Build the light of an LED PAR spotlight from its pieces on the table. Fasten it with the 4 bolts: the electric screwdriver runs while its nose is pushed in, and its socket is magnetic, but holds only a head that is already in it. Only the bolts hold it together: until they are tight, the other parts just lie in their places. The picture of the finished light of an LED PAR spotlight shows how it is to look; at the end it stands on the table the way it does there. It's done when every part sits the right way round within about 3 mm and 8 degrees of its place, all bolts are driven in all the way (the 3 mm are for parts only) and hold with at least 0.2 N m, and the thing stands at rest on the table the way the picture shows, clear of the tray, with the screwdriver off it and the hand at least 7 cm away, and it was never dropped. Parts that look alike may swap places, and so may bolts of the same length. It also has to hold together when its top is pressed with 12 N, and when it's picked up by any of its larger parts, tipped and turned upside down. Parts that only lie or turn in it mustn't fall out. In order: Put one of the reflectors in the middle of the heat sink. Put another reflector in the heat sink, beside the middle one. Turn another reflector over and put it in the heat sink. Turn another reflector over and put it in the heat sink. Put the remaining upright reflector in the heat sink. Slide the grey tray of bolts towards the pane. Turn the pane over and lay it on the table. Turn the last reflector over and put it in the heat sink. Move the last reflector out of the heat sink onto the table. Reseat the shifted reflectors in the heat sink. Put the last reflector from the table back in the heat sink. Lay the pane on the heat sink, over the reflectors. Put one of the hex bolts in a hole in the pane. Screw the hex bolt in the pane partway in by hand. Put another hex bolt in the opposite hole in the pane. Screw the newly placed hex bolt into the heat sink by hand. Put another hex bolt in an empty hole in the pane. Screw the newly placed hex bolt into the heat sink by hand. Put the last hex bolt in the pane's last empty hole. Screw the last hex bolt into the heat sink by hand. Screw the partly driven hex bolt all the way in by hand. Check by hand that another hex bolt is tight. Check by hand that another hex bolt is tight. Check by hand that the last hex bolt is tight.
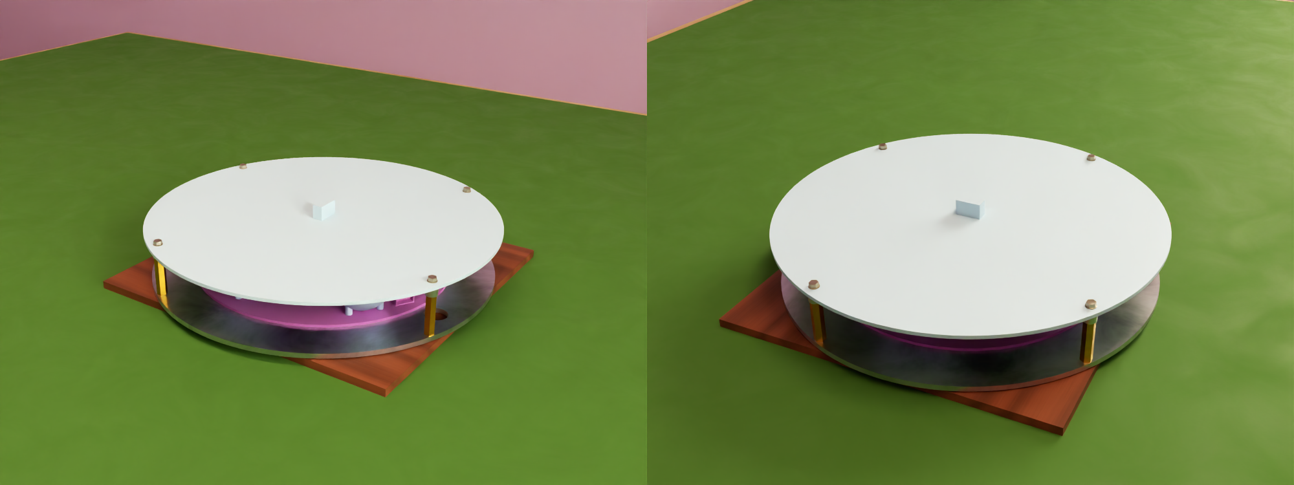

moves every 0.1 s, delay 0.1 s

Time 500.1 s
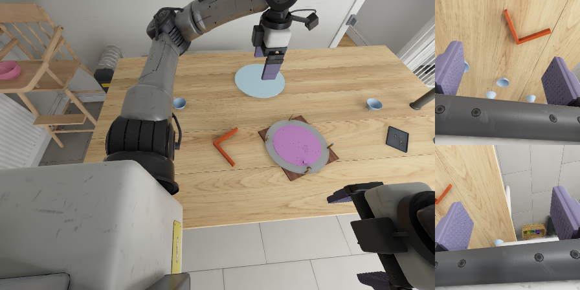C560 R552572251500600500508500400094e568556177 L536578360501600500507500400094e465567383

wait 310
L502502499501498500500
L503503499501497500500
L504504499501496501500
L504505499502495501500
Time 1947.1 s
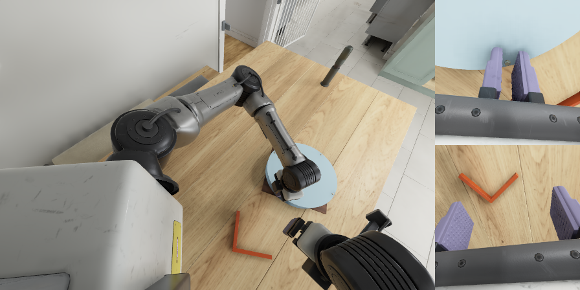C560 R550605246513598512570500428094e568577164 L560658289501600500533500406015e521597360

L500500500500444500500e496508499
L500500500500443500500
L500500500500444500500
L499501500500453500500
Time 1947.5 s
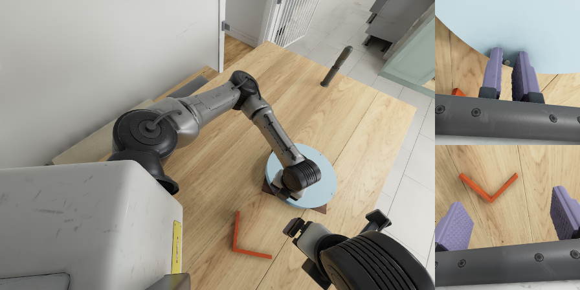C560 R550605246513598512570500428094e568577164 L560658290500600501591501459015e519602359

L499501500500473500500
L500500500500491499500
L501499500500499499500
hold
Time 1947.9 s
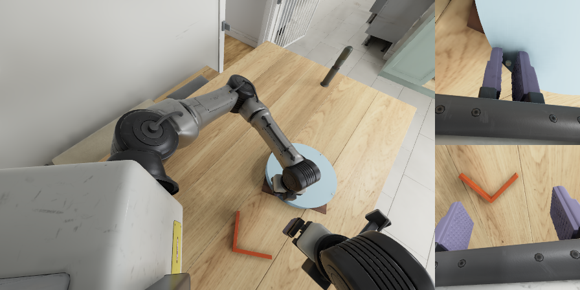C560 R550605246513598512570500428094e568577164 L559658290500600501600500492015e518603359

L500500500
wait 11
L500500500500500500485
hold
hold
hold
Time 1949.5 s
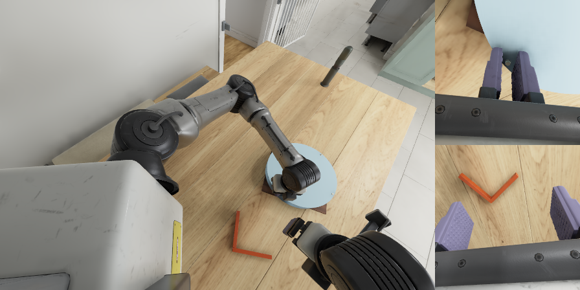C560 R550605246513598512570500428094e568577164 L559658290500600501600500491008e518603359

hold
hold
L500500500500506500500
L500500500500526500500e504492501
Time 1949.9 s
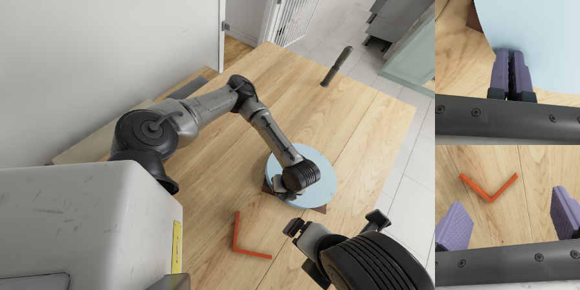C560 R550605246513598512570500428094e568577164 L559658290500600501599500488004e518603359

L500500500500546500500
L500500500500555500500
L500500500500556500500
L500500500500556500500e505489501
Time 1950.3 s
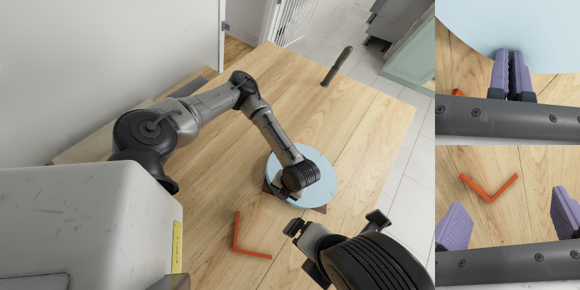C560 R550605246513598512570500428094e568577164 L560658290501600500567499426004e520599360

L500500500500556500500
L500500500500556500500
L500500500500556500500
L501500500500556500500e506489499
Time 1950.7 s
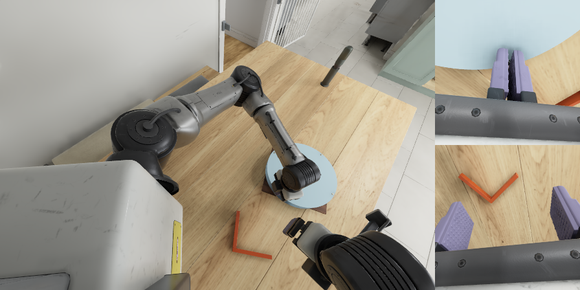C560 R550605246513598512570500428094e568577164 L560658289501600499493499400004e521595360

L501500500501556500500
L500500499500556500500
L500500499500556500500
L500500499500556500500
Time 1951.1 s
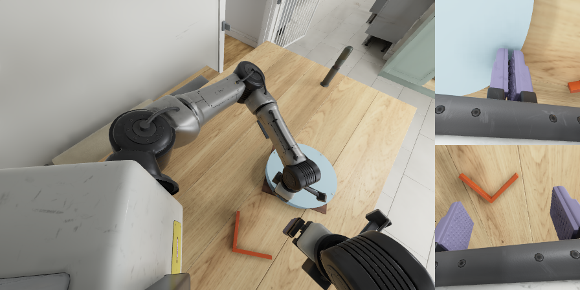C560 R550605246513598512570500428094e568577164 L559658289501600499424499435004e523591360

L500500499500556500500e505489499
L500501499500556500500
L500501499500556500500
L500500499499557500500
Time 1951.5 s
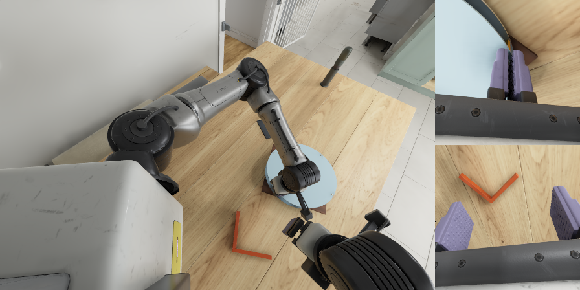C560 R550605246513598512570500428094e568577164 L559659289500600499401500510004e525588359

L500500499499557500500e505490499
L499500499500556500500
L499500499500556500500
L500500500500556500500
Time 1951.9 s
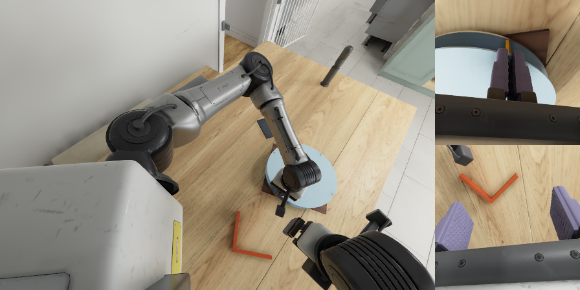C560 R550605246513598512570500428094e568577165 L559658289499600499439500579004e527584359

L500500500500556500500e505490498
L500500500500556500500
L499500500500556500500
L500500500500556500500
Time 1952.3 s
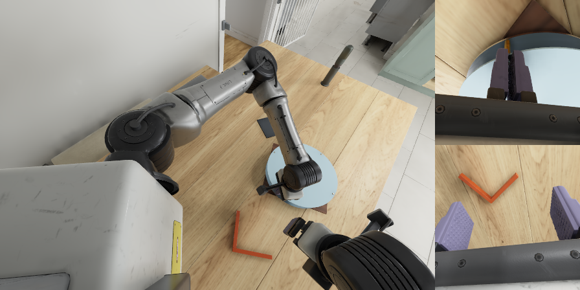C560 R550604246513598512570500428094e568576165 L559657290499600500514501599004e529579358

L500500500500550500514e504490497
L500500500500530501511
hold
L500500500500501500500
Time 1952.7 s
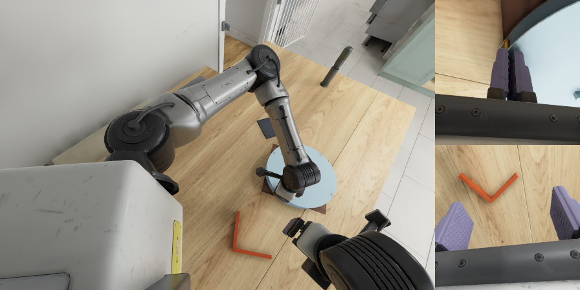C560 R550605246513598512570500428094e568577164 L559659290498600500557501582011e530578357

L500500500
hold
L500500500500493500500
L500500500500473500500
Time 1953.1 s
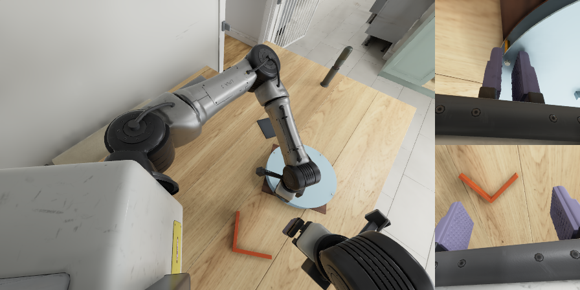C560 R550605246513598512570500428094e568577164 L559659290498600500554501584015e530578358

L500500500500454500500
L500500500500446500500
L500500500500444500500
L500500500500444500500e497507501
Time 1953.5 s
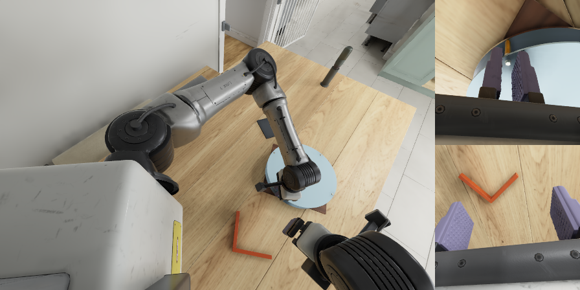C560 R550605246513598512570500428094e568577164 L559659289498600499486501599015e528582359

L500500500500444500500
L500500500500444500500
L499501500500443500500
L500500499500444500500e497508501
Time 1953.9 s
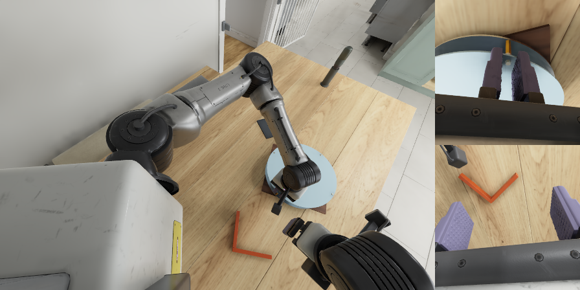C560 R550605246513598512570500428094e568577164 L559659289499600498419500558015e526586359

L500500499500444500500
L500499500500444500500
L500500500500443500500
L500500500500444500500e497507500
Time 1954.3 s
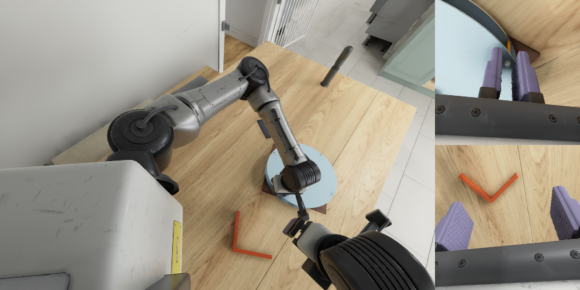C560 R550605246513598512570500428094e568577164 L559658289500600498402500482015e524589360

L500501500500444500500
L500500500500444500500
L500500500500444500500
L500500500500444500500e497507500
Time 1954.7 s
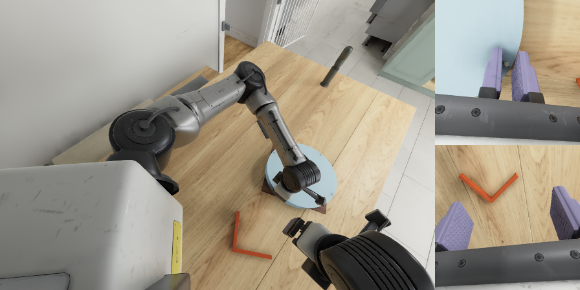C560 R550605246513598512570500428094e568577165 L560658289501600499445500417015e523593360

L500501500500444500500
L500500500500444500500
L500500500500444500500
L500500500500443500500e496508500
